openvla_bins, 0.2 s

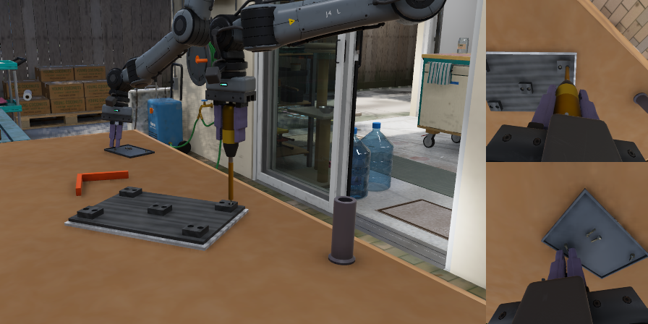R -418 -60 1660, -10 99 3, 98 10 15, 8. L -26 -57 1069, -1 97 25, 85 14 -51, 35. Base. Camera 400, 1 -97 -26

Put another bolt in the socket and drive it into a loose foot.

129 132 127 128 128 128 24 129 130 128 128 128 128 70 128 128 128
